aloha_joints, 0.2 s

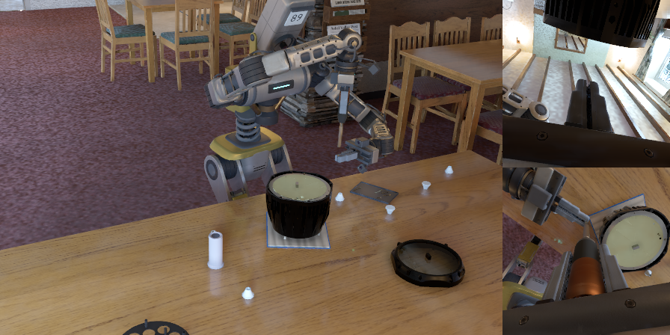R joints 120 13 -89 72 116 -106 21, 444 -33 381, 0 0 -100, 68 -73 0, 31. L joints 43 33 -51 94 134 -48 102, 443 -24 206, -3 -100 0, 100 -3 0, 2. Torso joints 359. Base. Camera 1605 -1303 991, -71 56 -44, 61 79 2
[0.748, 0.580, -0.893, 1.645, 2.342, -0.840, 1.787, 0.02, 2.099, 0.229, -1.549, 1.264, 2.029, -1.848, 0.359, 0.28, 0.359, 0.000, 0.000, 0.000]

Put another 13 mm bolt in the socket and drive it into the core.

[0.748, 0.581, -0.893, 1.646, 2.342, -0.840, 1.787, 0.05, 2.099, 0.230, -1.548, 1.265, 2.029, -1.847, 0.359, 0.00, 0.359, 0.000, 0.000, 0.000]
